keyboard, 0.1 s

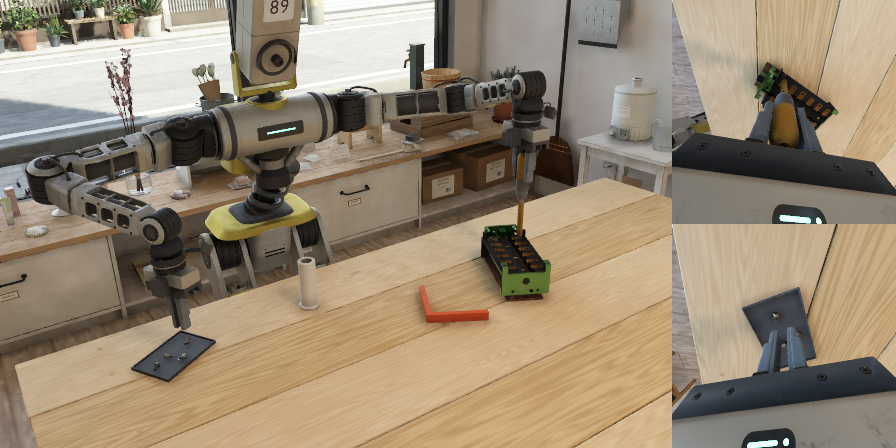R -347 695 1142, 6 100 -4, 83 -7 -55, 11. L 412 526 1458, 0 100 0, 39 0 -92, 29. Base. Camera 760, -2 40 92, 100 5 0

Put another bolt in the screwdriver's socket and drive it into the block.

R> a2 f1 w1 e5 j1 L> r3 x10
